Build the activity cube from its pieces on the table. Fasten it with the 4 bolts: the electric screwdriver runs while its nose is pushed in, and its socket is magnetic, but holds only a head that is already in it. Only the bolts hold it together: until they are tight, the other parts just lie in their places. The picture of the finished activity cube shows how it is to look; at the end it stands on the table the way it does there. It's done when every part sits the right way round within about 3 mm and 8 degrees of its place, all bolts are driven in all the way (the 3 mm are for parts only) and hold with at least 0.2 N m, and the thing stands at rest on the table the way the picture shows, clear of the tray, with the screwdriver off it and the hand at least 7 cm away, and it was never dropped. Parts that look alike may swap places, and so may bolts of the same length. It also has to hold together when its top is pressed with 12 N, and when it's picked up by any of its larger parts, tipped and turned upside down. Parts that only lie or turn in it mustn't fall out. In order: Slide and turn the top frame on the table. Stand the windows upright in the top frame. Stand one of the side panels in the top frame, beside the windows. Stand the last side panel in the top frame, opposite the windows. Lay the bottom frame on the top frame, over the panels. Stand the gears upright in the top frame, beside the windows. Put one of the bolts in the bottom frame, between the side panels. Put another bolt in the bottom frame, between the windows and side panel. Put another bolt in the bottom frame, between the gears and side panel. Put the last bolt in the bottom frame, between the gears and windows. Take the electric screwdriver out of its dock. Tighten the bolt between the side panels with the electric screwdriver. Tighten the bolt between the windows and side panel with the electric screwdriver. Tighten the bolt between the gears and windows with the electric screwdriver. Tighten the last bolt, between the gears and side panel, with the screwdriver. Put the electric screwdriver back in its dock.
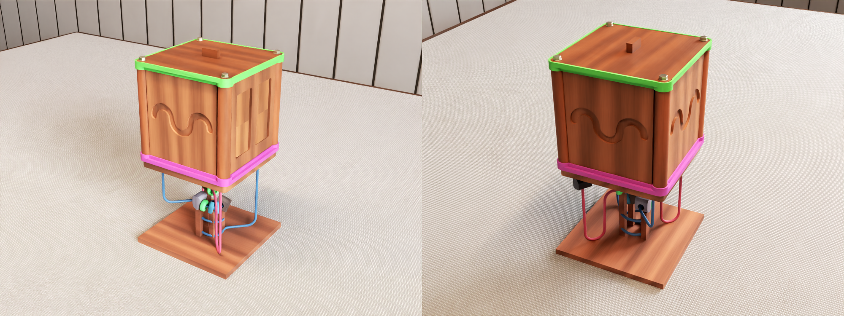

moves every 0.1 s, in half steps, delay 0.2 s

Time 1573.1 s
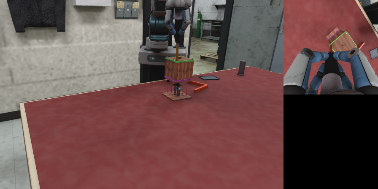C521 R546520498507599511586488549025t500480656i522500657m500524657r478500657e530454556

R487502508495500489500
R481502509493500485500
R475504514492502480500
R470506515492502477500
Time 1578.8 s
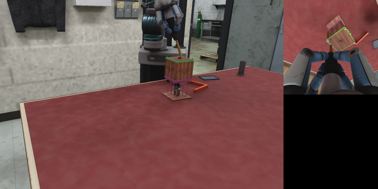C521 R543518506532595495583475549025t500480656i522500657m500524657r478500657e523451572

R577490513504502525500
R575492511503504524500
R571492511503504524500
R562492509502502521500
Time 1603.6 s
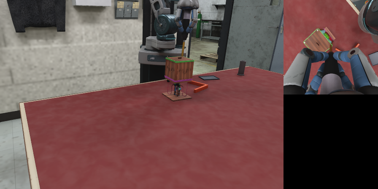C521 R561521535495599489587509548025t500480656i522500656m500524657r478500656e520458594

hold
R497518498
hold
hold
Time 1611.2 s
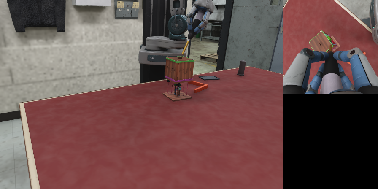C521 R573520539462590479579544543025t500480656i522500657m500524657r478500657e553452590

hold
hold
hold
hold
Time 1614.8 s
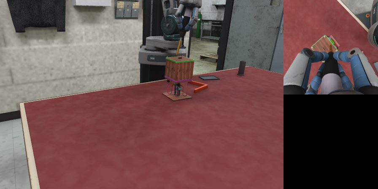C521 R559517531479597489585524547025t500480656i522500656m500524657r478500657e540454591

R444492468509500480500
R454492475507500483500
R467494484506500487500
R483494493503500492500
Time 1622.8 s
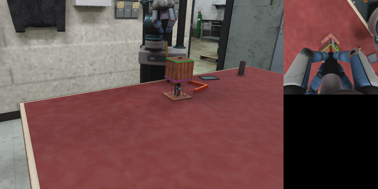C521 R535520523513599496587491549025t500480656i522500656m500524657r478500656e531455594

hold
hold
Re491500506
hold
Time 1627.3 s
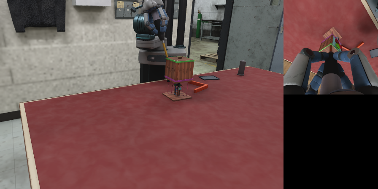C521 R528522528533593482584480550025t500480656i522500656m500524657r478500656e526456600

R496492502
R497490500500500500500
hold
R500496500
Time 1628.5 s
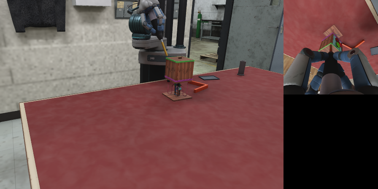C521 R525521529538590479583477551025t500480656i522500656m500524657r478500656e521456603

R499498502
hold
hold
hold
hold
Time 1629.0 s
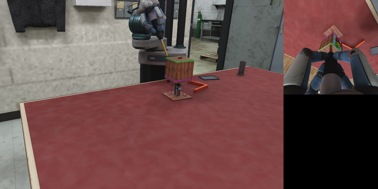C521 R526521529538590479583477551025t500480656i522500656m500524657r478500656e521456603

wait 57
R507498505
R516498512500500503500
R535500523502500504500
R551500531504500505500
R563500539505500506500
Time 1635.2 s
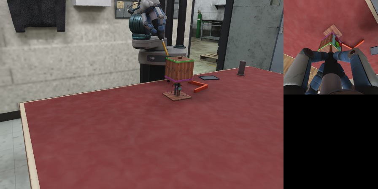C521 R527521530538590479583477551025t500480656i522500656m500524657r478500656e522457604

R569500544504502508500
R573502546504502508500
R575502546504500505500
R574502545505498503500
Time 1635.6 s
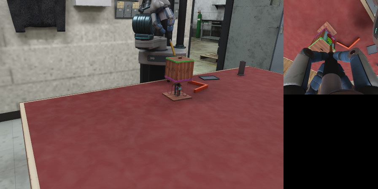C521 R540521538533593481585481550025t500480656i522500656m500524657r478500656e526463613

R571504545505500503500
R572504543505500503500
R574502545502500504500
R573504546502500504500
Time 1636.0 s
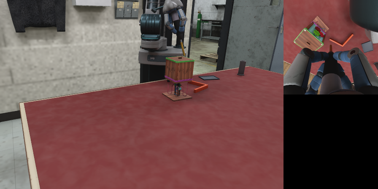C521 R556522548529594483586483549025t500480656i522500656m500524657r478500656e526470621

R573504546503500502500
R572504543505500503500
R572504543
R574504545502500504500
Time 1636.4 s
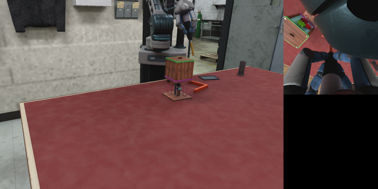C521 R570523556526595484586484548025t500480656i522500656m500524657r478500656e525475624

R573502546502500504500
R574504547503498502500
R574504547503498502500
R574504547502500504500
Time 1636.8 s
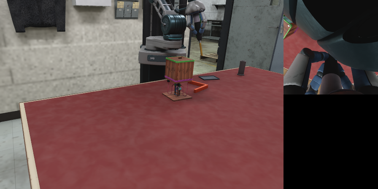C521 R588525567522597487587486547025t500480656i522500656m500524657r478500656e532476627

R576504549500500503500
R576506549500500503500
R573504546500500503500
R573504546500500503500
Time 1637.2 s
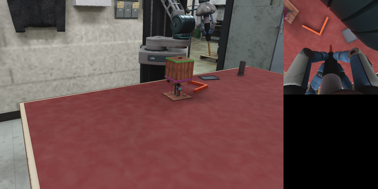C521 R604526577519598490587488547025t500480656i522500656m500524657r478500656e545469637

R575504546500500503500
R575504546500500503500
R575506546502500501500
R574506547502500501500
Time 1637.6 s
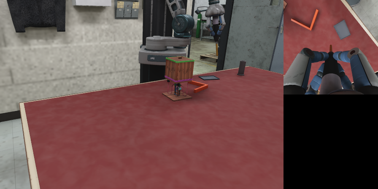C521 R619528587516598491588490546025t500480656i521500656m500524657r478500656e548458632

R573506546503500502500
R573506546503500502500
R574506545503500502500
R574506545503498502500i464500475
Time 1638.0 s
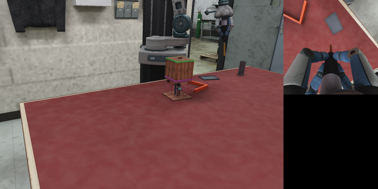C521 R635530596513599492589492546025t500480656i521500656m500524657r478500656e560453626

R497498500500500500500
hold
hold
hold
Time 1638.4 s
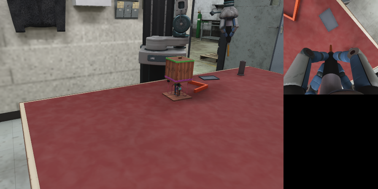C521 R642531601512599493589493545025t500480656i521500656m500524657r478500656e566452624

hold
hold
hold
hold
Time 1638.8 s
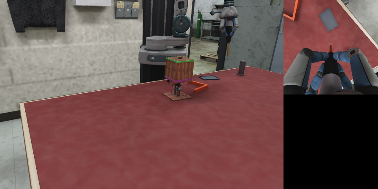C521 R643531601512599493589493546025t500480656i521500656m500524657r478500656e566452624

hold
R500496500
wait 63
R509494501
R523490502502500501500
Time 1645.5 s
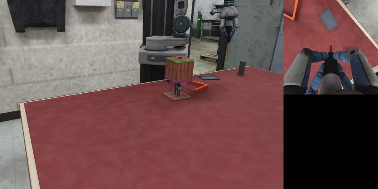C521 R643531601512599493589493546025t500480656i521500656m500524657r478500656e566452624

R541488504503500502500e537498475
R556486508504500501500e550500464
R570484512506500502500e564502462
R578484518505500503500e576506461
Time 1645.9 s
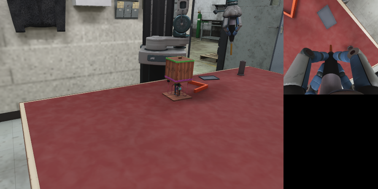C521 R649529602511599494589493545025t500480656i521500656m500524657r478500656e571451622

R585488525505500503500e583512463
R585492533505500503500e585520467
R579498541505500503500e584526471
R571506548505500503500e579532478
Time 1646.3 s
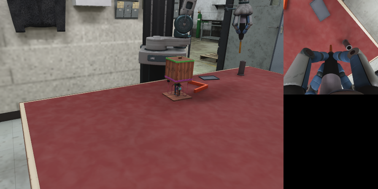C521 R664526605508600497589494545025t500480656i521500656m500524657r478500656e587453614

R560512550505500503500e572538485
R549516552502500504500e563542491
R535520551502500504500e552542495
R524520546e537538499
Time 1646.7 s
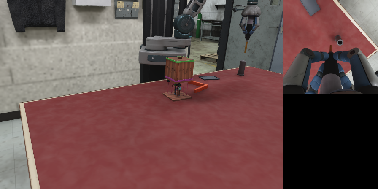C521 R681528616503600500589497545025t500480656i521500656m500524657r478500656e605460609

R515518538502500501500e527534500
R508512530
R503508520500500500500e512516501
hold
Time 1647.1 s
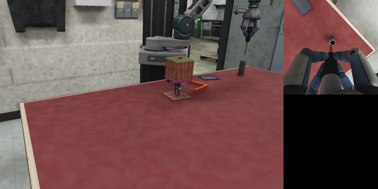C521 R686533626501600501590499545025t500480656i521500656m500524657r478500656e614469610

hold
R500498500
R499498502
hold
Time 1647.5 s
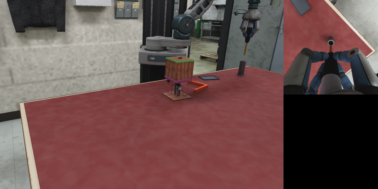C521 R686534627501600500590499544025t500480656i521500656m500524657r478500656e615471610

hold
hold
hold
hold
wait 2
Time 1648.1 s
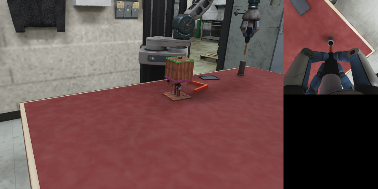C521 R686534627501600501590499545025t500480656i521500656m500524657r478500656e615471610

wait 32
R500500500
R500504500
R497512500
R497520500
R498526499
R498532499
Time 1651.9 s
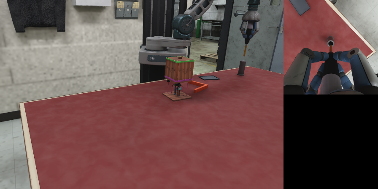C521 R686536628501600501589499545025t500480656i521500656m500524657r478500656e615471610

R497538500
R499546502
R500554500
R498558499
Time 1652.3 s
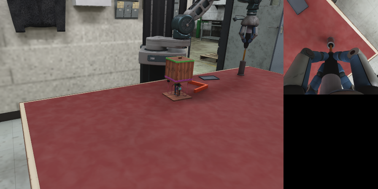C521 R686544627501600500590499545025t500480656i521500656m500524657r478500656e615472609

R498560499
R497558500
R500550500
R498542499
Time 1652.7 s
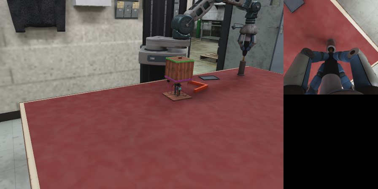C521 R686556627500600500590499545025t500480656i521500656m500524657r478500656e617475609

R498528499
R499518502
R499510502
R500506500
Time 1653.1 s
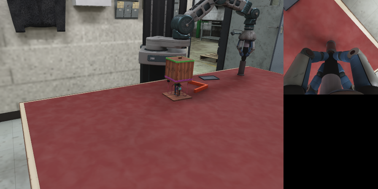C521 R686566627500600500590499545025t500480656i521500656m500524657r478500656e619477609

hold
hold
R498498499
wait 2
R498500499t500515492i477500487m500474486r524500487
Rt500503499i496500498m500495498r504500498
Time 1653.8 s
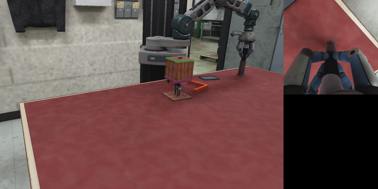C521 R686567627501600501590499545025t500480656i521500656m500524657r478500656e619478609

Rt500498500i502500500m500502500r498500500
Rt500496500i504500500m500503500r496500500
Rt500492500i507500500m500507500r493500500
Rt500483500i517500500m500515499r484500500
Rt500486501i513500501r487500501
Rm500507500
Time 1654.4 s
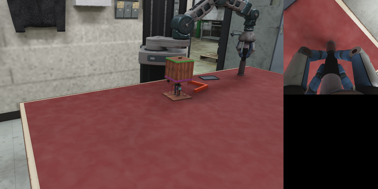C521 R686567627501600500590499544039t500472656i528500657m500530658r472500657e619478609

Rr497500500
hold
Rm500499500
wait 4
R500500500
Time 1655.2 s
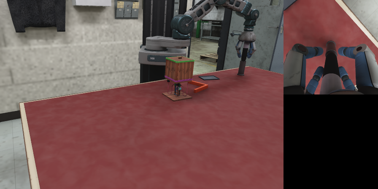C521 R686567627501600500590499545060t500461657i539500658m500540657r461500657e619478609

R500490500
R500476500
R500452500
R500434500
R500420500
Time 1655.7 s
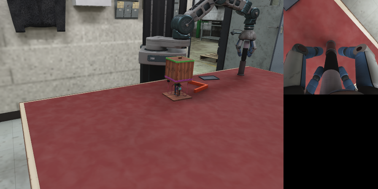C521 R686565627501600500590499545060t500461657i539500658m500540657r461500657e619477609

R500414500
R498418499
R500428500
R500446500
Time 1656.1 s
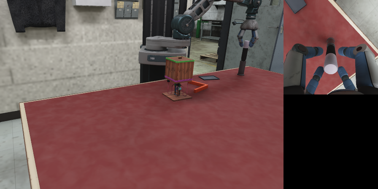C521 R686547627501600501590499545060t500461657i539500658m500540657r461500657e616473609

R500466500
R500484500
hold
R500500500
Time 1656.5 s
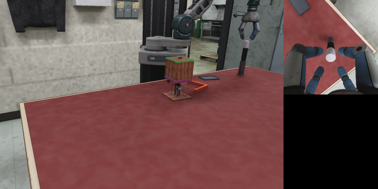C521 R686536627501600501590499545060t500461657i539500658m500540657r461500657e615471609

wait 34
R497498498
R493492495
R484488488500498497500t500489500i511500500m500511500r489500500
R466486476501494496500t500477500i523500500m500522500r477500500
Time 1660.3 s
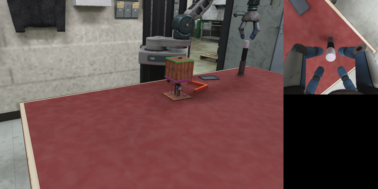C521 R686536627501600501590499545060t500461657i539500658m500540657r461500657e615470609

R446486459502492494500t500468500i533500500m500532500r468500500
R429490445501492491500t500476500m500525500r475500500
R421496439502492490500
R414498437502492490500i506500499
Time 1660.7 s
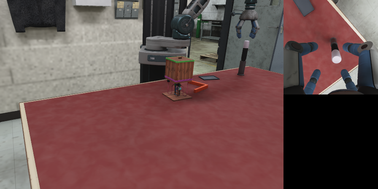C521 R681534624503600501588497547091t500444658i554500658m500554658r446500658e606465604

R414498437502490490500
R416498436501490491500
R416500436501490491500
R417500437501490491500
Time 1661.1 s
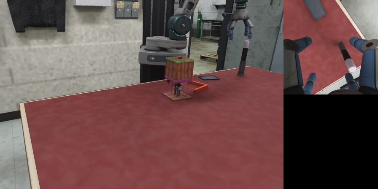C521 R664533611512599502585489552128t500426658i574500658m500573658r427500658e584456591

R414500437501492491500m500501500
R414500437501492491500
R417500437502490490500
R417500437501490491500
